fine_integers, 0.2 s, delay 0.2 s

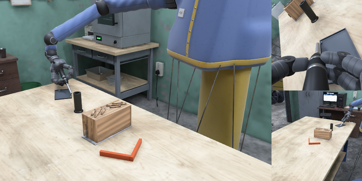R 705 -437 67, -16 87 -46, 78 -17 -60, 15, tips 0 -23 159, 15 15 158, -15 13 160. Base. Camera 939 1100 593, -39 -85 -37, -91 41 0
70539,-43690,6744,-18154,-10056,-4071,1537,0,-2346,15892,1517,1541,15819,-1517,1343,15976,0,0,0

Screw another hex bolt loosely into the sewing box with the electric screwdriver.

71966,-43782,5825,-18098,-10124,-4019,35,0,-1173,15326,1517,536,15311,-1517,343,15474,-2,1,0
